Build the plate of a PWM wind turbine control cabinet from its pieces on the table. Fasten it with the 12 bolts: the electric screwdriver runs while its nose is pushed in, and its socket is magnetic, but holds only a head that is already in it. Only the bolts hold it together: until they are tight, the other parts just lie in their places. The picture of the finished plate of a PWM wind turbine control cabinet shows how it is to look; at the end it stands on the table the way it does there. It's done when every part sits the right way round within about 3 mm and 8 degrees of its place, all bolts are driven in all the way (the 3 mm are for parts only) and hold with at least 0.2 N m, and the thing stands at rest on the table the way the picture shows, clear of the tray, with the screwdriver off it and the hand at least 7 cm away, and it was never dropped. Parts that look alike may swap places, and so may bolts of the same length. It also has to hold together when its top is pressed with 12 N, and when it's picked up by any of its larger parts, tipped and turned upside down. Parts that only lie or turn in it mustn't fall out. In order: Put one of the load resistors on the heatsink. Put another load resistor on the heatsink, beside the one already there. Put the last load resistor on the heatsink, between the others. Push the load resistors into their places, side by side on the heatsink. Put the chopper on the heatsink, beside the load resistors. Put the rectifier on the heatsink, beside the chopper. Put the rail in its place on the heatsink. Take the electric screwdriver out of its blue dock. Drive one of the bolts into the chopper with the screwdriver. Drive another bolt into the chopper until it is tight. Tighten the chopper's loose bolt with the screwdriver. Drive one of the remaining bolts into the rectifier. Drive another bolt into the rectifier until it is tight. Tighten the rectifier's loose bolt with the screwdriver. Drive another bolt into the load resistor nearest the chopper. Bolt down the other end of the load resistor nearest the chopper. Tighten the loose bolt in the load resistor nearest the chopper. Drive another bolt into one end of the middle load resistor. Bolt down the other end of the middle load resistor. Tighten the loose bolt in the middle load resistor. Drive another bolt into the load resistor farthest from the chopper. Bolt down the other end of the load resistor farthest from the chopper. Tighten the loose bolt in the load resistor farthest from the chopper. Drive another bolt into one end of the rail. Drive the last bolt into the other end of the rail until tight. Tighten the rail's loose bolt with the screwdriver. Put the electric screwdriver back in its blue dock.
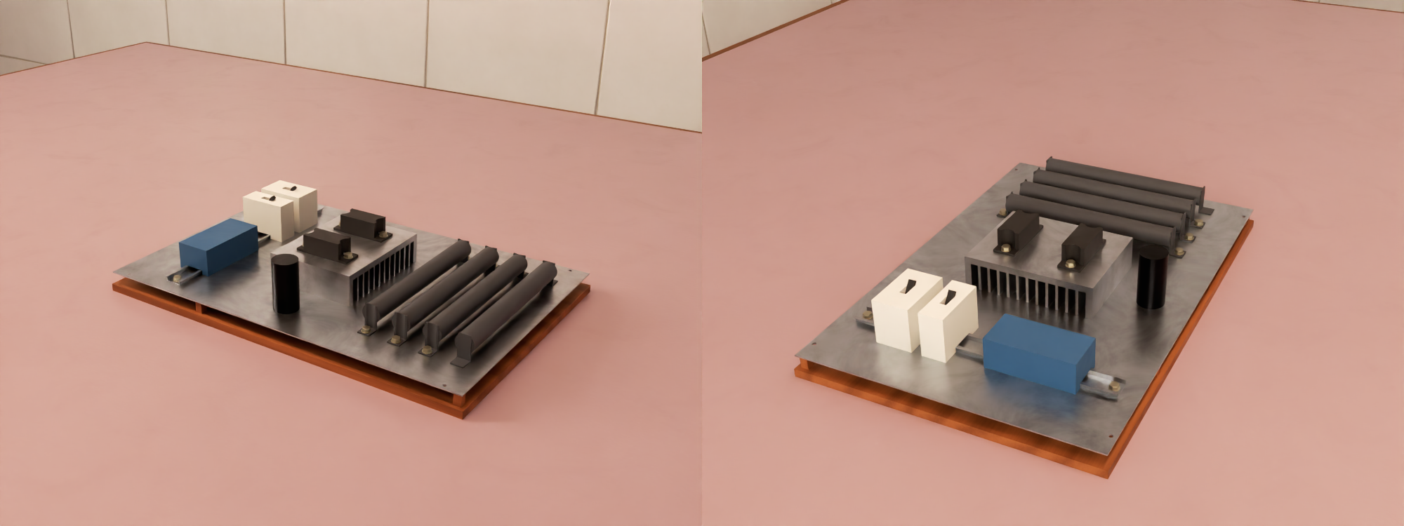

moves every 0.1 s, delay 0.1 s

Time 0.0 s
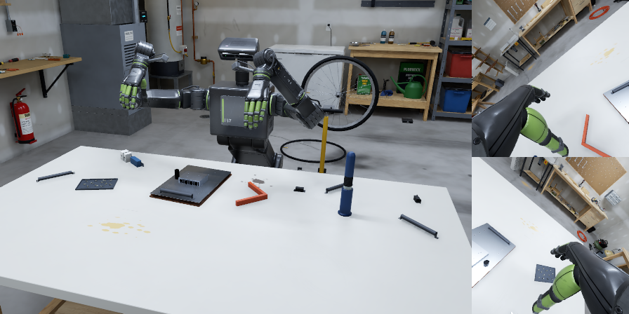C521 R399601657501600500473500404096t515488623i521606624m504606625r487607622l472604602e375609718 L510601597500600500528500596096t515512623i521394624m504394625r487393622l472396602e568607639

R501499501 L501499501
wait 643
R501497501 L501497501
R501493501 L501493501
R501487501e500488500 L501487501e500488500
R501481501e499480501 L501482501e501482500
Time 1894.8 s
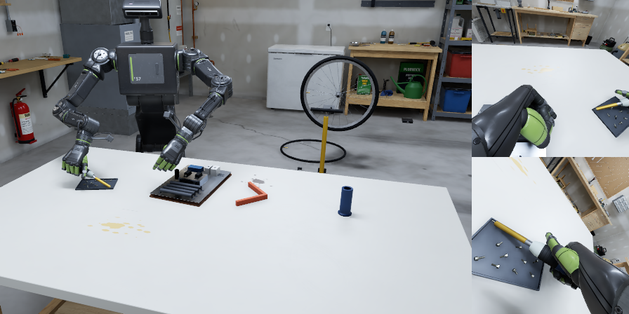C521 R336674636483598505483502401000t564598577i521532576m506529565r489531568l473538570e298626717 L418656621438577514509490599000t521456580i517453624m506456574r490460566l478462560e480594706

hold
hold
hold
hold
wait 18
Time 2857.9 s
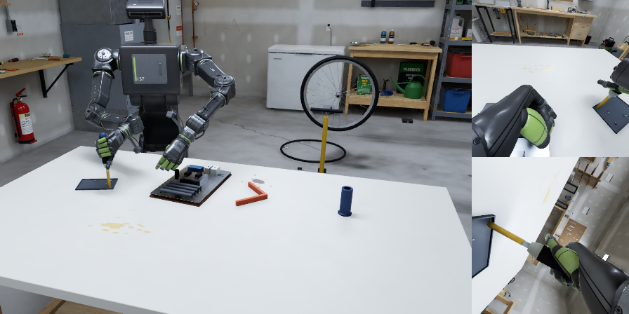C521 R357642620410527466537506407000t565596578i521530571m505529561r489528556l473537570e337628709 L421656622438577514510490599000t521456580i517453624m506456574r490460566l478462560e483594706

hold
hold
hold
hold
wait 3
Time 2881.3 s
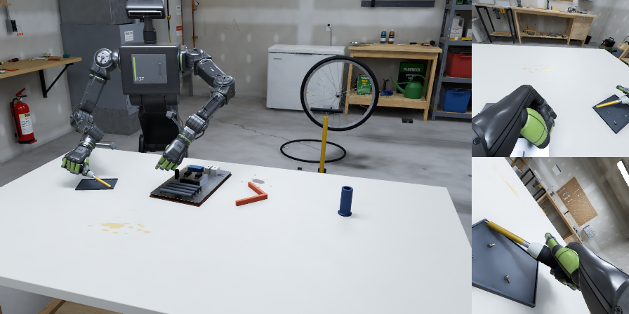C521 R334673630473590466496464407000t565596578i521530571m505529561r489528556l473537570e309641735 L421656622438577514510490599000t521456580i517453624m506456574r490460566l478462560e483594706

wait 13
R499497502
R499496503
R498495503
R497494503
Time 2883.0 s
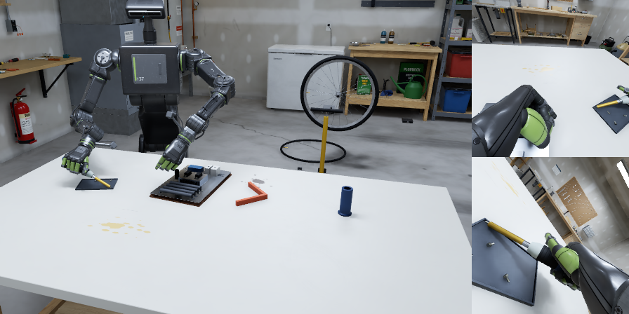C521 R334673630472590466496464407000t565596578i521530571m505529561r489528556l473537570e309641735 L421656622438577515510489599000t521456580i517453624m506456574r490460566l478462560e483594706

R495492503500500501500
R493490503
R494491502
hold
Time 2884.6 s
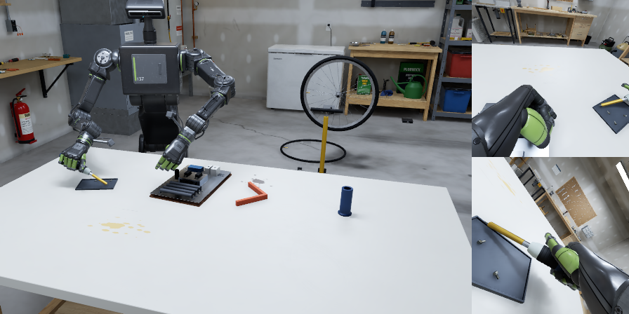C521 R331670631471590466497464407000t565596578i521530571m505529561r489528556l473537570e306640735 L421656622438577514510490599000t521456580i517453624m506456574r490460566l478462560e483594706

hold
hold
hold
hold
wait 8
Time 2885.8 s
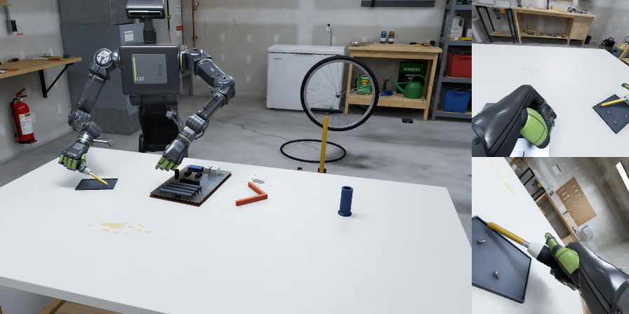C521 R331670631471590466497464407000t565596578i521530571m505529561r489528556l473537570e306640735 L421656622438577514510490599000t521456580i517453624m506456574r490460566l478462560e483594706

hold
hold
R500498501500500499500
hold
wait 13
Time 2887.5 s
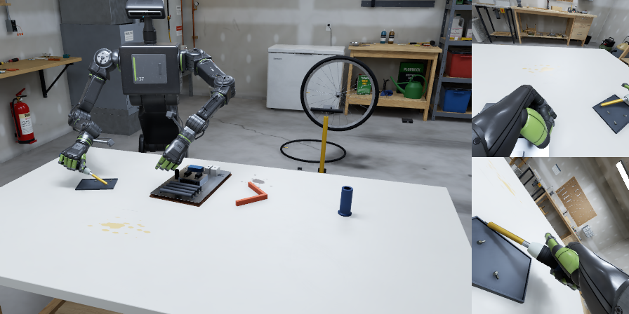C521 R331670631472590467496464407000t565596578i521530571m505529561r489528556l473537570e306640736 L421656622438577514510490599000t521456580i517453624m506456574r490460566l478462560e483594706

hold
hold
hold
hold
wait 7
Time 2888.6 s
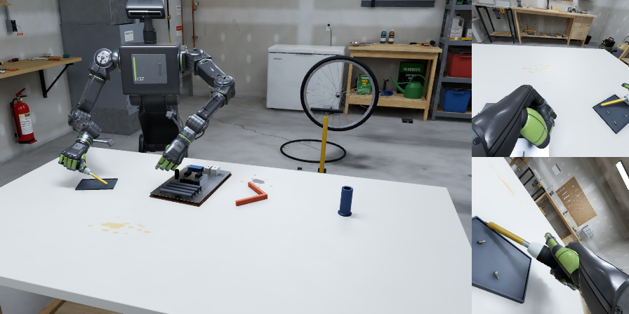C521 R331670631472590467496464407000t565596578i521530571m505529561r489528556l473537570e306640736 L421656622438577514510490599000t521456580i517453624m506456574r490460566l478462560e483594706

hold
hold
hold
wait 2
R500496501500500500500
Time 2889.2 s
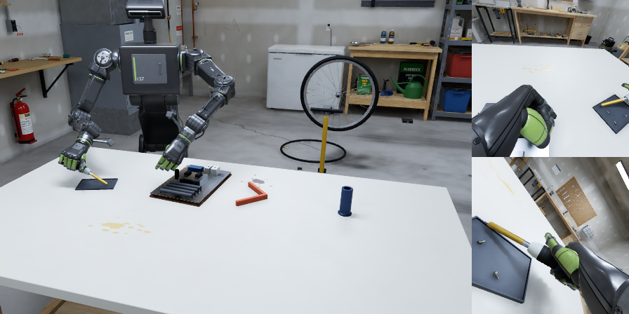C521 R331670631472590467496464407000t565596578i521530571m505529561r489528556l473537570e306640736 L421656622438577514510490599000t521456580i517453624m506456574r490460566l478462560e483594706

R498488500500499502500e494495495
R494479498500498505500
R489474497500496509500
R486472497500494512500
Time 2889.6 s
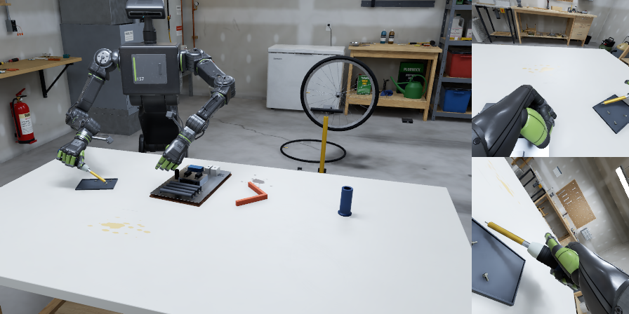C521 R329664630467588466501464407000t565596578i521530571m505529561r489528556l473537570e304639734 L421656622438577514510490599000t521456580i517453624m506456574r490460566l478462560e483594706

R486471496500493513500
R487471496500493514500
R488473495500493515500
R489475495501492515500
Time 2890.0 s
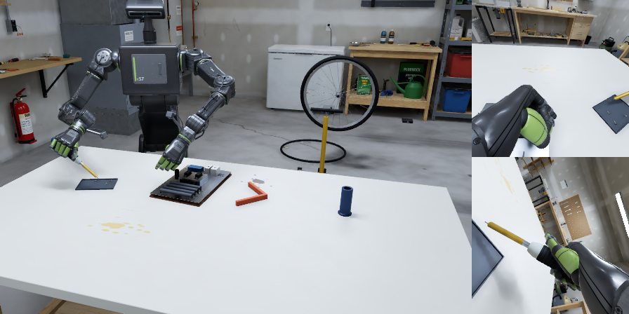C521 R322652628453579461518466408000t565596578i521530571m505529561r489528556l473537570e297633731 L420656622438577514510490599000t521456580i517453624m506456574r490460566l478462560e483594706

R490476496501492515500
R492477496500493515500
R493478497500493514500
R494477497500492514500
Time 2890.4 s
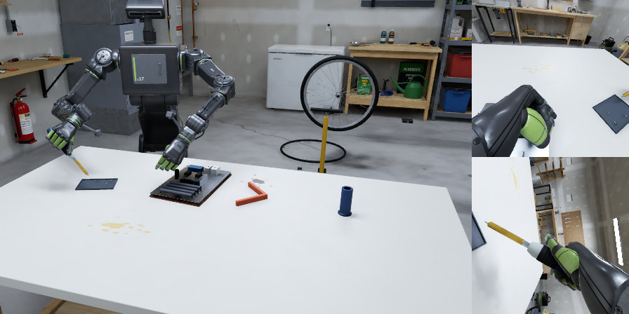C521 R317642625440567456536473411000t565596578i521530571m505529561r489528556l473537570e292627728 L420656622438577514510490599000t521456580i517453624m506456574r490460566l478462560e483594706

R495479497500492515500
R495480498500493515500e490485495
R496481498500493514500
R497482499500492514500
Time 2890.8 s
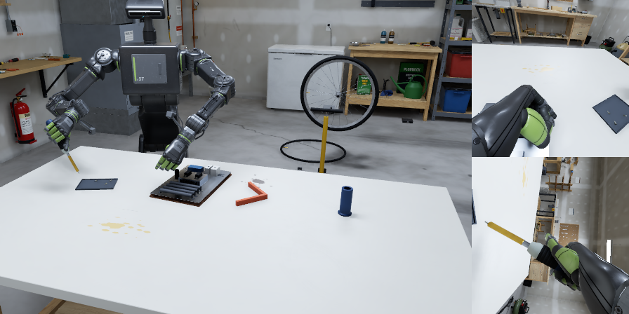C521 R314633623432552448551483416000t565596578i521530571m505529561r489528556l473537570e288621726 L421656622438577514510490599000t521456580i517453624m506456574r490460566l478462560e483594706

R498484500500492515500
R498484500500493515500
R498486501500494513500
R499488501501494511500
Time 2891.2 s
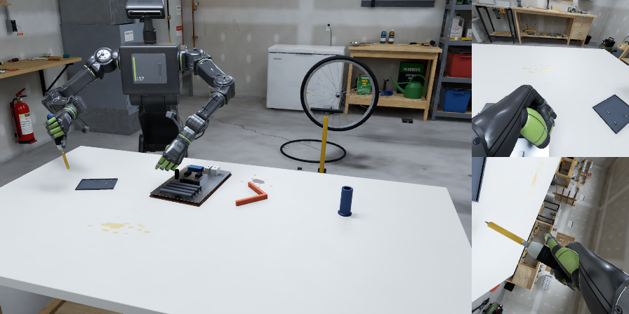C521 R313626622428536440563495422000t565596578i521530571m505529561r489528556l473537570e284616726 L420656622438577514510490599000t521456580i517453624m506456574r490460566l478462560e483594706

R499491501501495510500
R500493501500496507500
R500496501500498504500
hold
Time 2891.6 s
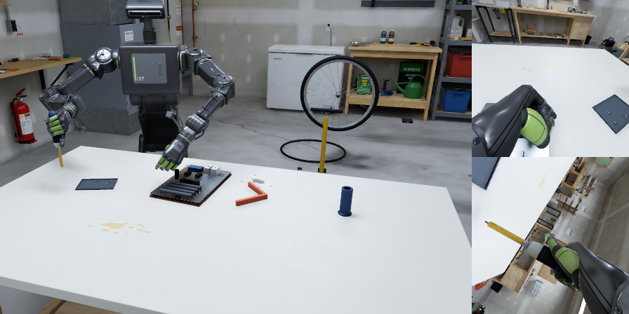C521 R312623622428526435568504427000t565596578i521530571m505529561r489528556l473537570e281613726 L420656622438577514510490599000t521456580i517453624m506456574r490460566l478462560e483594706

hold
hold
hold
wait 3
B501501502
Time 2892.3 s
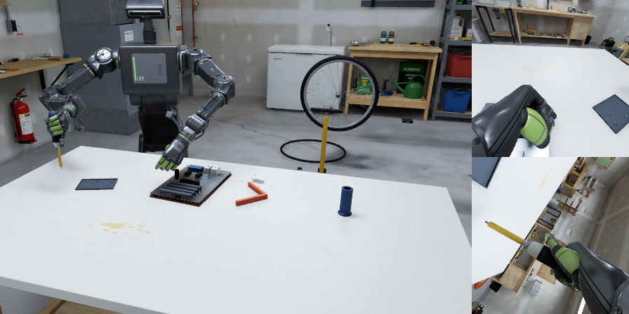C521 R312623622428526435568505427000t565596578i521530571m505529561r489528556l473537570e281613726 L420656622438577514510490599000t521456580i517453624m506456574r490460566l478462560e483594706

B503509512
B506521527
B510534543
B513544556
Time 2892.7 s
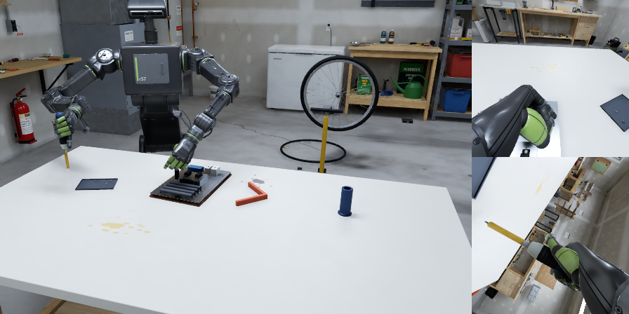C521 R325623616432526432572504430000t565596578i521530571m505529561r489528556l473537570e287613721 L433655623438578511505490599000t521456580i517453624m506456574r490460566l478462560e490594709

B514551565
B515553567
B514550564
B512545557
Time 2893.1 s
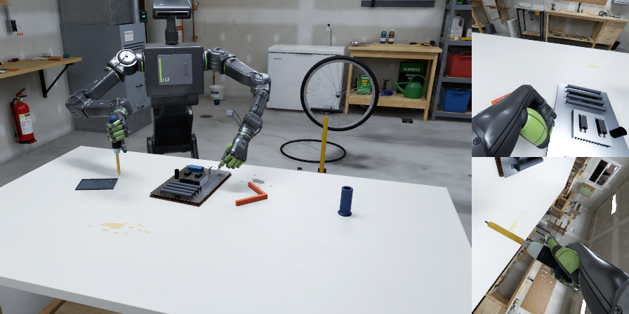C521 R383623602446526420584505445000t565596578i521530571m505529561r489528556l473537570e322613698 L488656629436577499485489598000t521456580i517453624m506456574r490460566l478462560e523594725

B510536546
B507523531
B503510514
hold
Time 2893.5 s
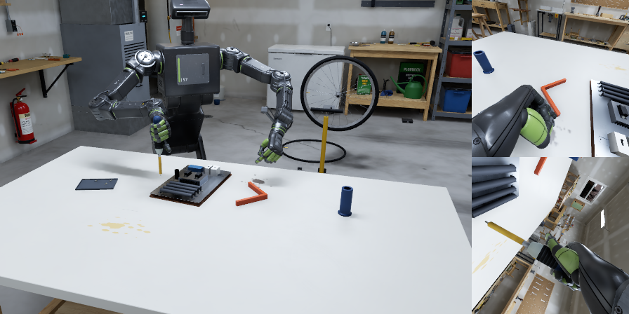C521 R419622600456526414590505456000t565596578i521530571m505529561r489528556l473537570e350613686 L520656640436577491473490596000t521456580i517453624m506456574r490460566l478462560e546594741

hold
hold
hold
hold
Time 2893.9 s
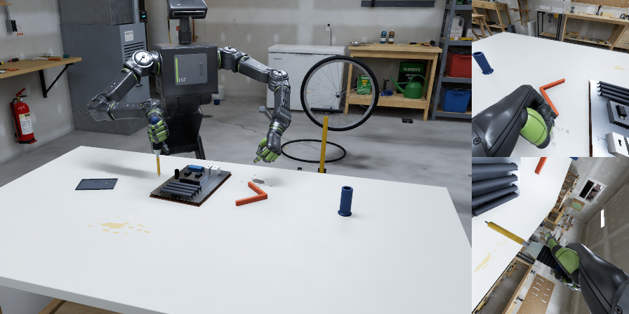C521 R416623600456526414590505456000t565596578i521530571m505529561r489528556l473537570e350613686 L517655640437577491474490596000t521456580i517453624m506456574r490460566l478462560e546594741

hold
hold
hold
hold
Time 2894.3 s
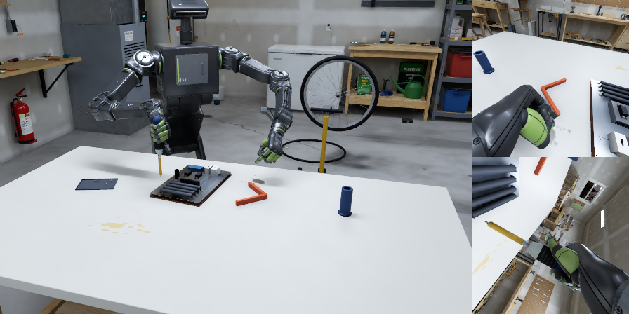C521 R418623600456526414590505456000t565596578i521530571m505529561r489528556l473537570e351613686 L518656640437577491474489596000t521456580i517453624m506456574r490460566l478462560e546594741

hold
hold
hold
hold
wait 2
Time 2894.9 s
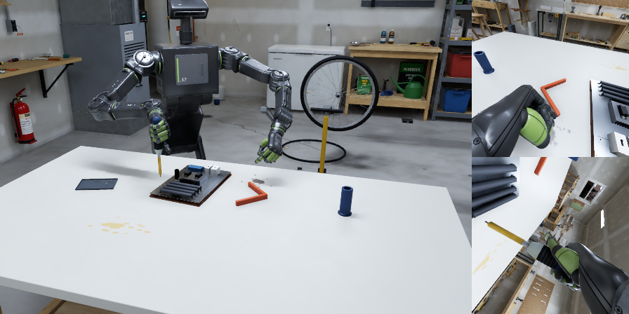C521 R417623600456526414590505456000t565596578i521530571m505529561r489528556l473537570e351613686 L518656640437577491474490596000t521456580i517453624m506456574r490460566l478462560e546594741

hold
hold
hold
hold
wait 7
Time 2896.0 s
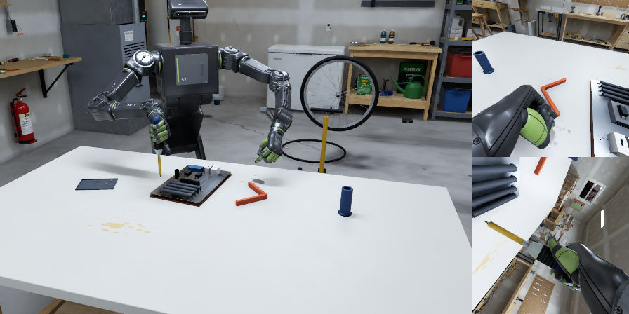C521 R417623600456526414590505456000t565596578i521530571m505529561r489528556l473537570e351613686 L518656640437577491474490596000t521456580i517453624m506456574r490460566l478462560e546594741

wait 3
R500498502
R501499503
R501505504500501500500
R501515505
R500521504
R500518503
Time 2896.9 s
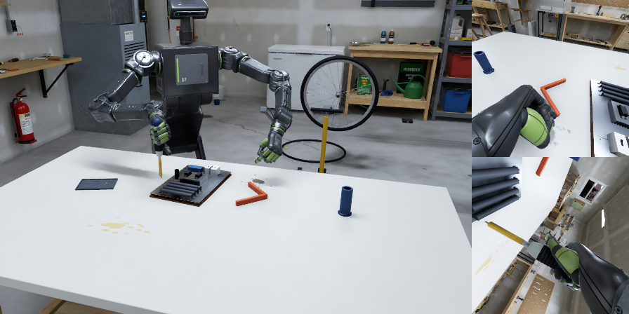C521 R418626601456526414589505455000t565596578i521530571m505529561r489528556l473537570e351615687 L518656640437577491474490596000t521456580i517453624m506456574r490460566l478462560e546594741

R500513503500501500500
R501509503
R500506502
hold
